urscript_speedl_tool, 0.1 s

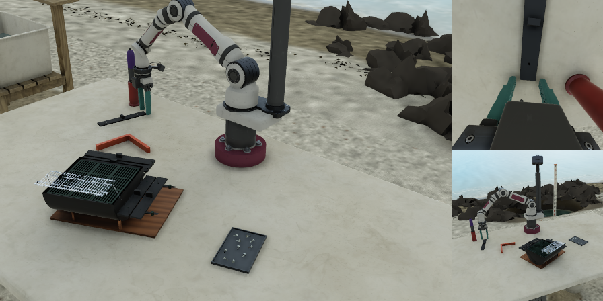R -301 822 1802, 0 100 0, -58 0 82, 42. Camera 839, 1 49 87, 100 -1 0

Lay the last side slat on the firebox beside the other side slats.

speedl(in_tool([0.134, 0.000, -0.095, 0.00, 0.00, 0.00]), a=5)
rq_move(120)
